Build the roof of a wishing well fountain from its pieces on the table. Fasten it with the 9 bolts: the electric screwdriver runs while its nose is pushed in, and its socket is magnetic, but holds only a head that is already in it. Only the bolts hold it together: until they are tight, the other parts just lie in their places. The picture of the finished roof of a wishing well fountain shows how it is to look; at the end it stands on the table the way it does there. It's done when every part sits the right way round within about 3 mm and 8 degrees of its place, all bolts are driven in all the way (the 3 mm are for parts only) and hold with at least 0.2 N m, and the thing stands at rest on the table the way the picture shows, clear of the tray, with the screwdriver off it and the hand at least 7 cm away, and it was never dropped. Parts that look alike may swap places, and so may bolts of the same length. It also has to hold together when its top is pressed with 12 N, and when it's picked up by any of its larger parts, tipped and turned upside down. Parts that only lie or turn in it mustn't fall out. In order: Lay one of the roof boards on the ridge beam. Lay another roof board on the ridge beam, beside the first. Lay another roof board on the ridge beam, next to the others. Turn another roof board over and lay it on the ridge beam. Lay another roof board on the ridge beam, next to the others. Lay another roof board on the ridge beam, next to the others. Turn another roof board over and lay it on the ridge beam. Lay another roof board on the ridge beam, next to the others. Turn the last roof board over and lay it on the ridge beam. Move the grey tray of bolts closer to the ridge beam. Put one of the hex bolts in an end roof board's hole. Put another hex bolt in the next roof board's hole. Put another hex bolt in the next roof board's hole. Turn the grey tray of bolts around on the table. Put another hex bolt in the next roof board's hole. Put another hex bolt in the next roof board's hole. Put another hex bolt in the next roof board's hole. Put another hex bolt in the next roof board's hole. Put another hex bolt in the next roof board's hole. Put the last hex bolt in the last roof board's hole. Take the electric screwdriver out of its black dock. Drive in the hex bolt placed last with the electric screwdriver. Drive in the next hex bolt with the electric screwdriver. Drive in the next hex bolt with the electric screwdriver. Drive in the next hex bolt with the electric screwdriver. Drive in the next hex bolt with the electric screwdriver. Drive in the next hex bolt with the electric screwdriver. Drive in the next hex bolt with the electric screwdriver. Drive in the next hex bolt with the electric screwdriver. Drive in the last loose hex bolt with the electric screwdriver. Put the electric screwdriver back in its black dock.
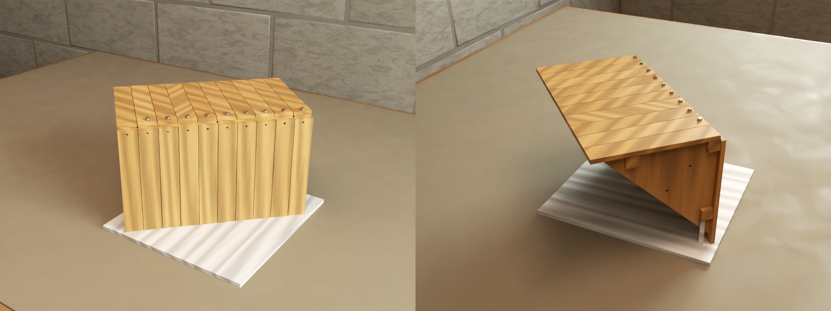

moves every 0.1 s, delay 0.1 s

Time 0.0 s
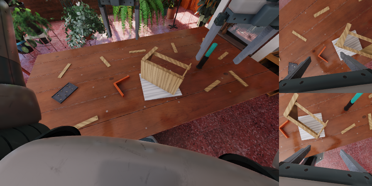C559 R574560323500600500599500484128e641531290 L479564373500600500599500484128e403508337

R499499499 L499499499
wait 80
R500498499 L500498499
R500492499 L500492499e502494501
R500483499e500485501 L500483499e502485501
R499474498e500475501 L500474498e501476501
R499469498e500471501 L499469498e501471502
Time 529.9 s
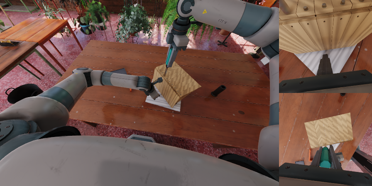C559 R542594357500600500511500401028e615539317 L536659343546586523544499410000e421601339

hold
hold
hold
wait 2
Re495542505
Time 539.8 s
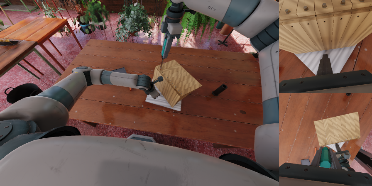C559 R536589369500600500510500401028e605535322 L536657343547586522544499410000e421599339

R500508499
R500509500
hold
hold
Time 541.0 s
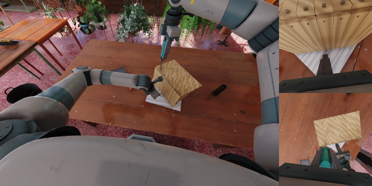C559 R536591369501600501510500401028e605537322 L536657343547586523544500410000e421599339

hold
hold
R500507500
hold
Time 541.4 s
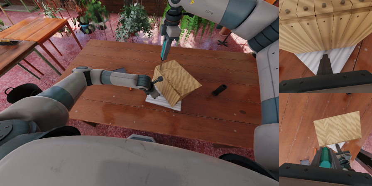C559 R536591369501600501510500401028e605537322 L536657343547586523544499410000e421599339

hold
hold
hold
R500507500
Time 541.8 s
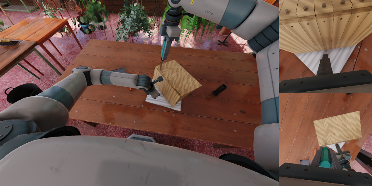C559 R536591369501600500510500401028e605537322 L536657343547586523544499410000e421599339

hold
hold
hold
hold
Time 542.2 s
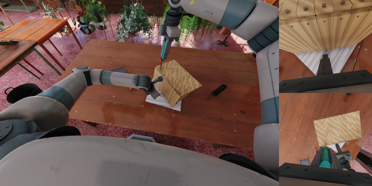C559 R536591369501600500510500401028e605537322 L536657343547586523544499410000e421599339

R500507500
hold
hold
hold
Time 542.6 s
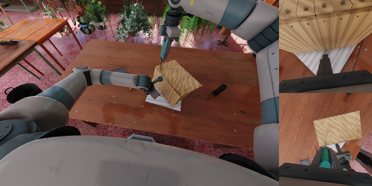C559 R536591369501600500510500401028e605537322 L536657343547586523544499410000e421599339

R500507500
hold
hold
R500507500
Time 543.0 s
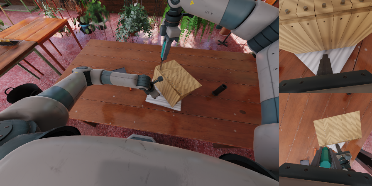C559 R536592369501600500510500401028e605537322 L536657343547586523544499410000e421599339

hold
hold
R500507500
hold
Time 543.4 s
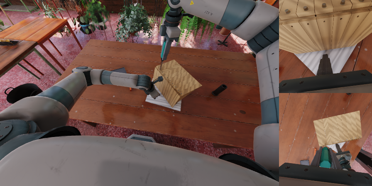C559 R536592369501600500510500401028e605537322 L536657343547586523544499410000e421599339

hold
R500507500
hold
hold
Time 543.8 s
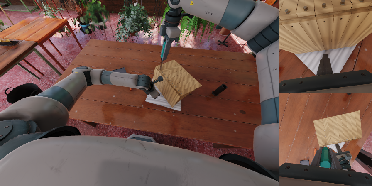C559 R536592369501600500510500401028e605537322 L536657343547586523544499410000e421599339

hold
hold
hold
hold
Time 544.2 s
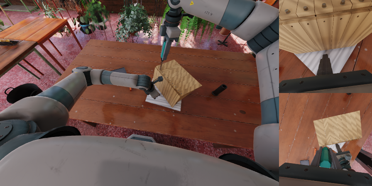C559 R536592369501600500510500401028e605537322 L536657343547586523544500410000e421599339

hold
hold
Re498527503
R500504499
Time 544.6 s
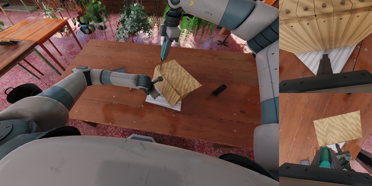C559 R536592369501600500510500401028e605537322 L536657343547586523544500410000e421599339

R500500499e499511501
R500495500e501492499 Le502501497
R500490499 L498510498
R500487499e500485499
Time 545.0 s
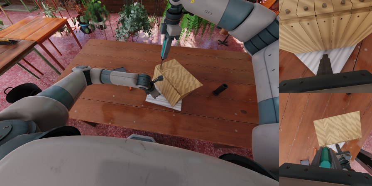C559 R536590369500600500510500401028e604539322 L536655343546586522545499410000e421598339

R500484499
R500486499
hold
hold
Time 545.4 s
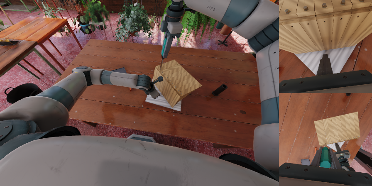C559 R536587369500600500510500401028e605536322 L536657343546586523545499410000e421599339

hold
R500499500
hold
hold
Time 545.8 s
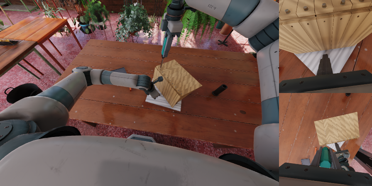C559 R536586369500600500510500401028e604536322 L536657343546586523545499410000e421599339

hold
hold
hold
hold
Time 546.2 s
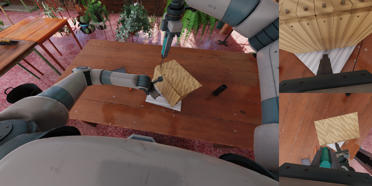C559 R536586369500600500510500401028e604536322 L536657343546586523545499410000e421599339

hold
hold
hold
hold
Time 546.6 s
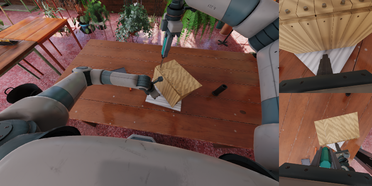C559 R536586369500600500510500401028e604536322 L536657343546586523545500410000e421599339

hold
hold
hold
hold
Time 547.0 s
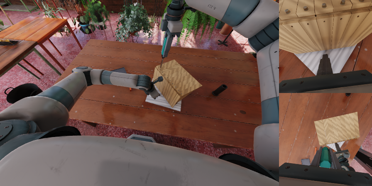C559 R536586369500600500510500401028e604536322 L536657343546586523545500410000e421599339

hold
hold
hold
hold
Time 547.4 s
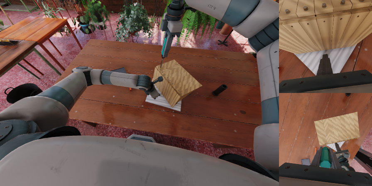C559 R536586369500600500510500401028e604536322 L536657343546586523545500410000e421599339

hold
hold
hold
hold
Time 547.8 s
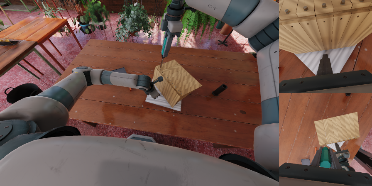C559 R536586369500600500510500401028e604536322 L536657343546586523545500410000e421599339

hold
hold
hold
hold
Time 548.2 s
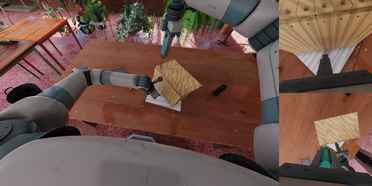C559 R536586369500600500510500401028e604536322 L536657343546586523545500410000e421599339

hold
hold
hold
hold
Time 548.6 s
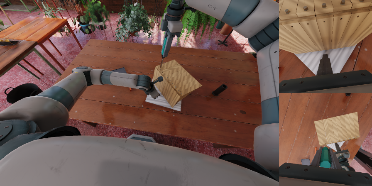C559 R536586369500600500510500401028e604536322 L536657343546586523545500410000e421599339

hold
hold
R504495499e502494498 L496506499
R511488498e507483494 L490497499
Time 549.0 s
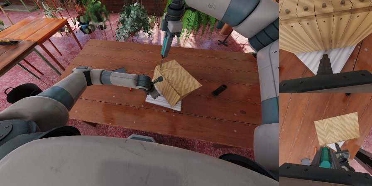C559 R536586369500600500510500401028e605535322 L536657343546586523545499410000e421599339

R524483495 L479487499499498503500
R538483491e529485482 L465476500499496503500
R550487488 L456468501499494503500
R559492486 L448468502498492504500
